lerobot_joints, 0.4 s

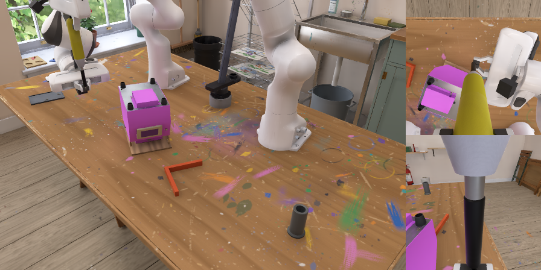R joints 32 17 -20 131 109 74 34, 580 -82 236, 21 97 -15, 98 -21 0, 2. L joints 33 25 10 67 -4 89 42, 584 -74 450, -1 1 -100, 1 -100 -1, 34. Camera 1031 974 735, -58 -61 -54, -73 69 0
{"right_j1.pos": 31.9, "right_j2.pos": 16.5, "right_j3.pos": -19.8, "right_j4.pos": 131.3, "right_j5.pos": 109.0, "right_j6.pos": 73.6, "right_j7.pos": 33.5, "right_grip.pos": 2, "left_j1.pos": 32.8, "left_j2.pos": 25.0, "left_j3.pos": 9.7, "left_j4.pos": 66.9, "left_j5.pos": -4.5, "left_j6.pos": 89.0, "left_j7.pos": 42.2, "left_grip.pos": 42}

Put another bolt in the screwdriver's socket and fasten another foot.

{"right_j1.pos": 31.9, "right_j2.pos": 16.5, "right_j3.pos": -19.8, "right_j4.pos": 131.3, "right_j5.pos": 109.0, "right_j6.pos": 73.6, "right_j7.pos": 33.5, "right_grip.pos": 15, "left_j1.pos": 32.5, "left_j2.pos": 25.1, "left_j3.pos": 9.9, "left_j4.pos": 66.8, "left_j5.pos": -3.8, "left_j6.pos": 89.0, "left_j7.pos": 42.0, "left_grip.pos": 0}
